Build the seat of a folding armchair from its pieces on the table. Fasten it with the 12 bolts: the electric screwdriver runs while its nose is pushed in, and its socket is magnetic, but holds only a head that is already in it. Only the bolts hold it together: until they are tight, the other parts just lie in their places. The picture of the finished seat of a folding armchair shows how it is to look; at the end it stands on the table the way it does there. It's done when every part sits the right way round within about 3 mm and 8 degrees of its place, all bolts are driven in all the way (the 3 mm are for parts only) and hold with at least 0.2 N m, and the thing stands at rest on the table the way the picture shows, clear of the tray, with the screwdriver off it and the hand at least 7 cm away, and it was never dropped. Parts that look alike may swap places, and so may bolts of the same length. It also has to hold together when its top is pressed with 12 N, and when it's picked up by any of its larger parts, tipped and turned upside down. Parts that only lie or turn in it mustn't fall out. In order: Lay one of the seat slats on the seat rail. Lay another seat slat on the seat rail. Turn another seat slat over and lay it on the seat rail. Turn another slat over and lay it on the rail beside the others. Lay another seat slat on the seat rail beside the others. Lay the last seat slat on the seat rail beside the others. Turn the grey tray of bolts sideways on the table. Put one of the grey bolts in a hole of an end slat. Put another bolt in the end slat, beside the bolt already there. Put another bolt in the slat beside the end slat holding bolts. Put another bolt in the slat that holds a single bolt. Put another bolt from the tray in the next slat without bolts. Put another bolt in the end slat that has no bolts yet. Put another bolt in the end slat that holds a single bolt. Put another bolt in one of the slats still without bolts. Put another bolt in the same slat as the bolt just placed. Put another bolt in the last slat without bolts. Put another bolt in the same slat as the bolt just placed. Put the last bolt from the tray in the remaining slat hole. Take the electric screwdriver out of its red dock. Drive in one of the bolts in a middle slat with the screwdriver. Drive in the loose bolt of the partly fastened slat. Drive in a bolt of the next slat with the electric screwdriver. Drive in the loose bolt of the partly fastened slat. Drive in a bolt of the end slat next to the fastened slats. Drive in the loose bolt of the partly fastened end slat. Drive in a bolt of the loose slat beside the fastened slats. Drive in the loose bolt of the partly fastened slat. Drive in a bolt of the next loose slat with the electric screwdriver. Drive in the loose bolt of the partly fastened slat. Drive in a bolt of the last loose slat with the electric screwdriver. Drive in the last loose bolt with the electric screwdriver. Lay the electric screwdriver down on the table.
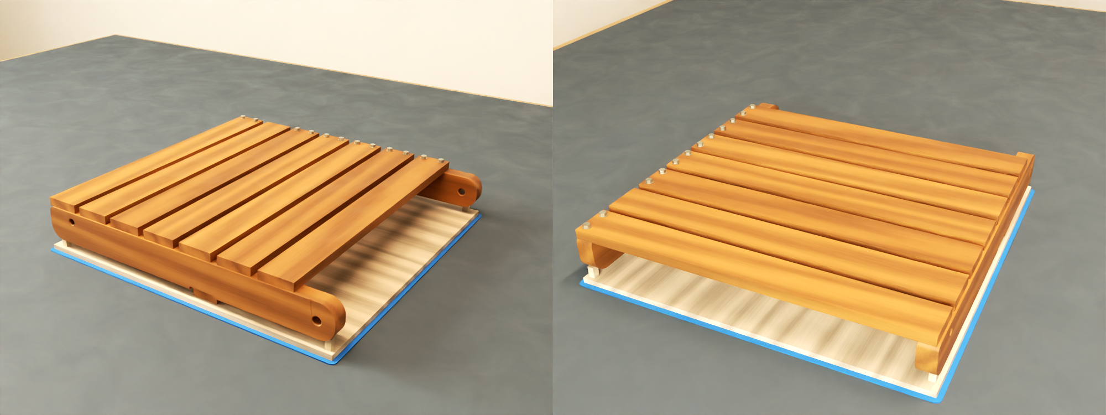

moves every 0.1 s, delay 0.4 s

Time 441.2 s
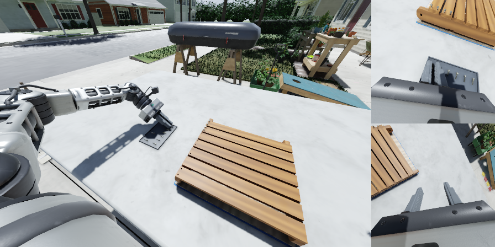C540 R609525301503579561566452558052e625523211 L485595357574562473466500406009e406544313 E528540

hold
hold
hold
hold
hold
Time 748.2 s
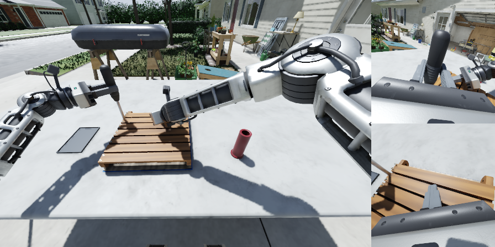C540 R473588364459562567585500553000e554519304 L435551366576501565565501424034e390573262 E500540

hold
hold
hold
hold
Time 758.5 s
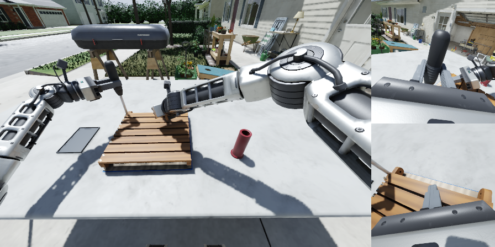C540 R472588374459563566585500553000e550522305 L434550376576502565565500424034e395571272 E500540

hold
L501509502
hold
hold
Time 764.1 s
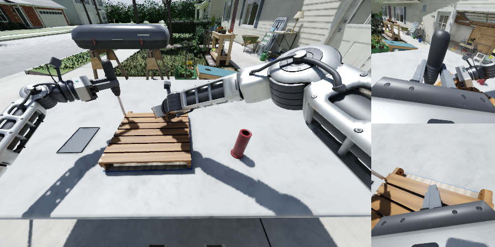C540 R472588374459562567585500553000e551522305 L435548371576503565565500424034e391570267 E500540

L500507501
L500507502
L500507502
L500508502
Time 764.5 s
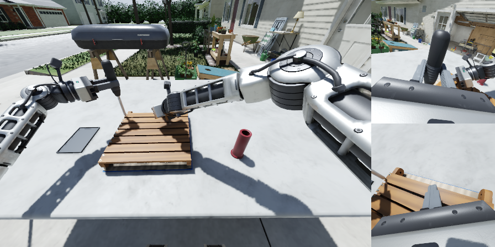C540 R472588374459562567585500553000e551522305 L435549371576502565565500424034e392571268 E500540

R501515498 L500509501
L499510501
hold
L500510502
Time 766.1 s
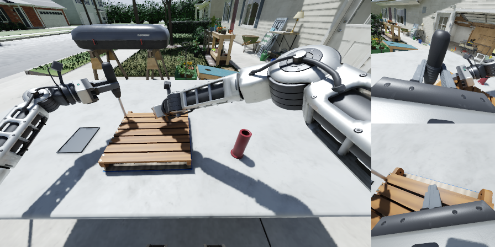C540 R472588374459562567585500553000e551522305 L434550371576501565565500424034e392572267 E500540

hold
L501509502
hold
hold
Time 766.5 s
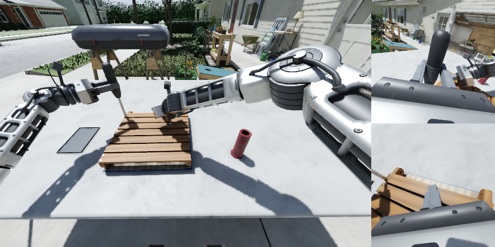C540 R472588374459562567585500553000e551522305 L434551371576501565565500424034e392572267 E500540

L500509502
hold
L500509502
hold
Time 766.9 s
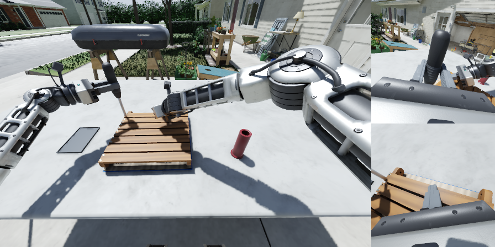C540 R472588374459562567585500553000e551522305 L434551371576501565565500424034e392572267 E500540

hold
L500510502
hold
hold
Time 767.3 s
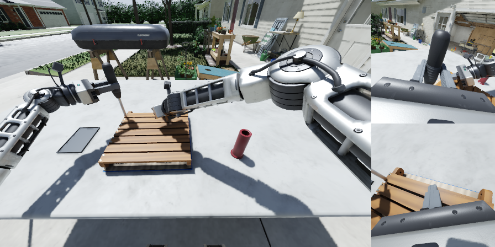C540 R472588374459562567585500553000e551522305 L434551371576501565565500424034e392572267 E500540

hold
hold
hold
hold
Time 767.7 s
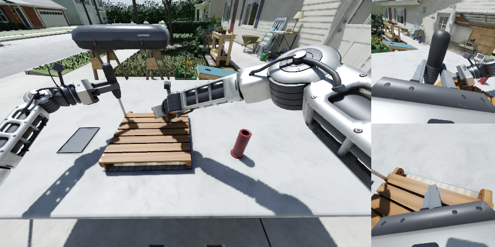C540 R472588374459562567585500553000e551522305 L434551371576501565565500424034e392572267 E500540

hold
hold
hold
L501509502
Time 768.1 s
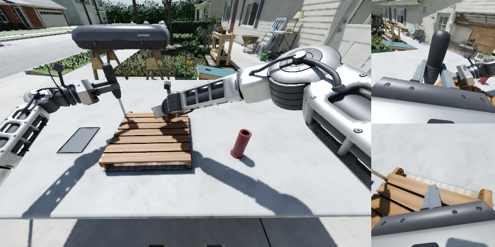C540 R472588374459562567585500553000e551522305 L434551371576501565565500424034e392572267 E500540

hold
hold
L500509501
hold
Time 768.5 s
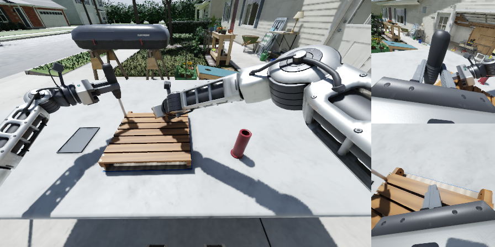C540 R472588374459562567585500553000e551522305 L434551371576501565565500424034e392572267 E500540

L500509502
hold
hold
hold
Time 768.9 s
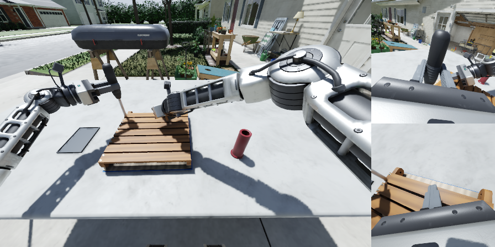C540 R472588374459562567585500553000e551522305 L434551371576501565565501424034e392573267 E500540

hold
hold
hold
hold
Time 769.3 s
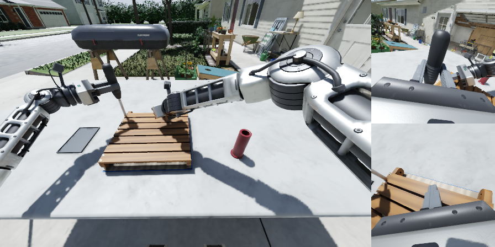C540 R472588374459562567585500553000e551522305 L434551371575501566566500425034e392573267 E500540

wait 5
L501504502
L500499502
L500496501
L500495501
L500492503
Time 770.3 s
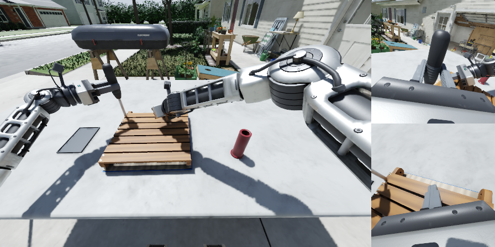C540 R472588374459562567585500553000e551522305 L434551371576501565565500424034e392573267 E500540

L499491506
L499498511
L500502514
L500503511
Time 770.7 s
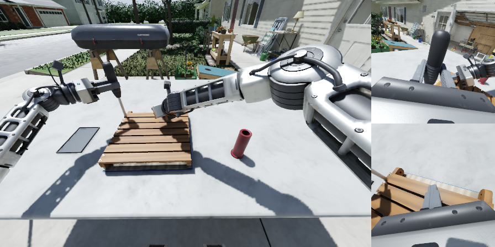C540 R472588374459562567585500553000e551522304 L435550371576503565565500424034e392571267 E500540

L500504506
L500504502
L500503501
L500502501
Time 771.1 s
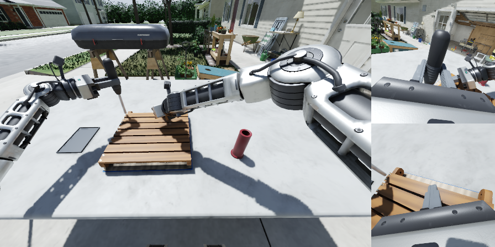C540 R472588374459562567585500553000e551522305 L435548375576503565565500424034e394570271 E500540

L500502501
L500503501
hold
L500503502
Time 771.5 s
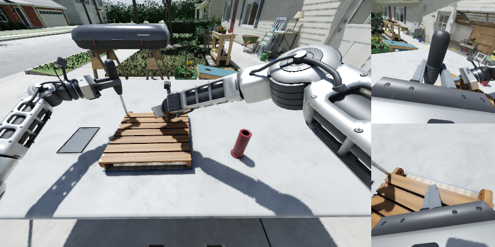C540 R472588374459562567585500553000e551522305 L435549376576503565565500424034e394570272 E500540

L500504502
L500505501
L500506501
L500507502
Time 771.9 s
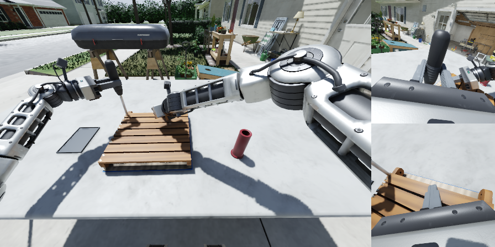C540 R472588374459562567585500553000e551522305 L435550376576503565565500424034e394570272 E500540

L499507502
L499508502
hold
L500508501
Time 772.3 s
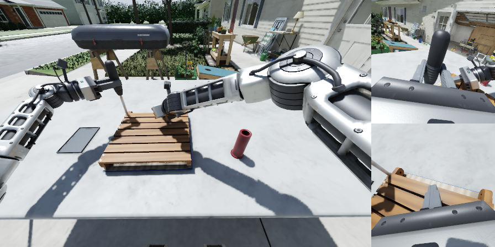C540 R472588374459562567585500553000e551522305 L435550376576502565565500424034e395571272 E500540

L500509501
L500510501
hold
hold
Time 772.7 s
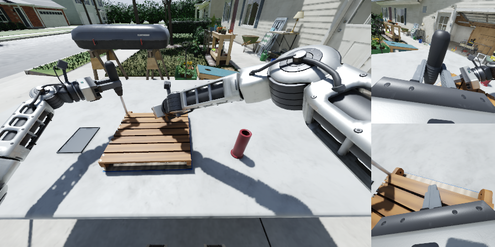C540 R472588374459562567585500553000e551522305 L434551376576502565565500424034e395571272 E500540

hold
L500508502
hold
hold
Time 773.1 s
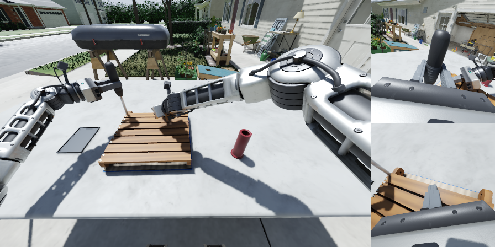C540 R472588374459562567585500553000e551522305 L434551376575501566566500425034e395572271 E500540

hold
hold
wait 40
L500504501
L500495501
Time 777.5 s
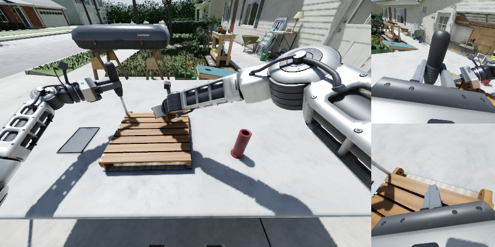C540 R472588374459562567585500553000e551522305 L434551376576501565565500424034e395571272 E500540

L496493497497501503500
L489498489496501508500
R501510498 L482505479494501513500
R501500498 L478515474493501517500
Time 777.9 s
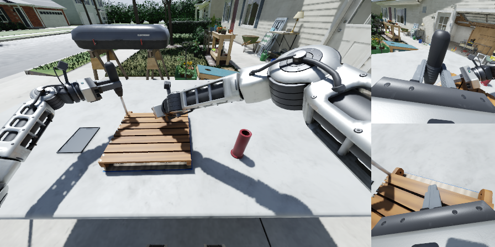C540 R472588374459562567585500553000e551522305 L434551376576501565565500424034e395571271 E500540

R501487498 L478519473493502517500
R501471499497500498500e499476494 L477519472493502517500
R501459499496500498500 L477518471492502518500
R500452499496500497500 L477519470492503518500
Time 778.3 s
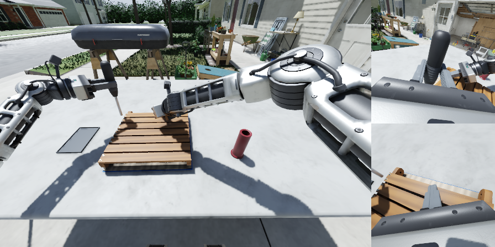C540 R472588374459563566585500553000e551522305 L430551371576513564564504423034e389566268 E500540

R500448500495500497500 L476519471493503517500
R499447499495500497500 L476520471492504517500
R500447499495500497500 L476519471492504518500
R501447499495500496500 L476518470492504517500
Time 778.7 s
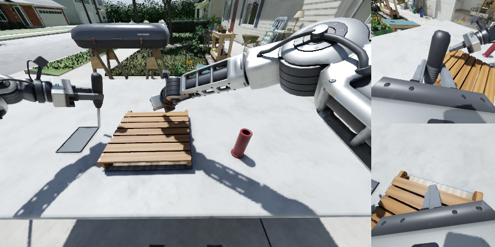C540 R473577373461567563585500553000e551513302 L421558359570540559560511421034e381558257 E500540

R504448497494499496500 L475518470491505517500
R509449493494499496500 L475518470491505517500
R519455487494500496500 L475516470491505516500
R531466479494501496500 L475517469491505516500
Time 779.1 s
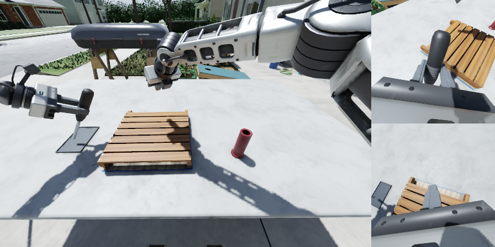C540 R473554373464573559585500552000e551505299 L411567346560563550552517416034e375550249 E500540

R540480474493500496500 L475517469491505516500
R546492471494500497500 L475517469490505516500
R548499470494500497500e549486486 L475516469489506516500
R549502469494500497500 L474516469489506516500
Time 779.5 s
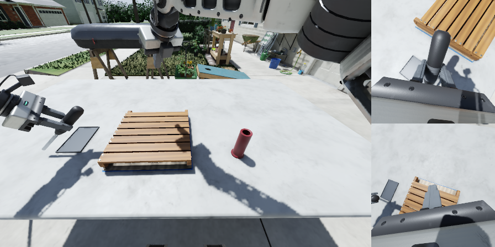C540 R477533369468580552585500553000e550498296 L400575333544582537542517411034e373542242 E500540

R548503469494500496500 L474516469489506515500
R548503469494500496500 L474515469489506515500
R548503469494500497500 L476516473490505514500
R548503469494500497500 L481519479493504511500
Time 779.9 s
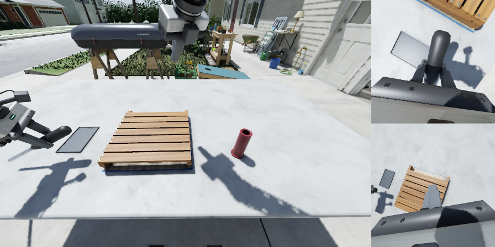C540 R495527358472585545585500553000e568491291 L389582320526594521531512406034e372535237 E500540

R548503469495500496500 L488523486495503507500
R548503469495500496500e536505475 L494524493
R548503470494501496500 L498519499
R547503470494501497500 L500510500
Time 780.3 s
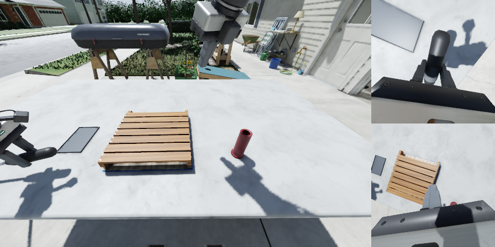C540 R516528344476590538585500553000e587490283 L378590308505600504521503402034e372529233 E500540

R547503469494500497500
R548502469494500496500
R548502470494500496500e526515472
R548502470494500496500
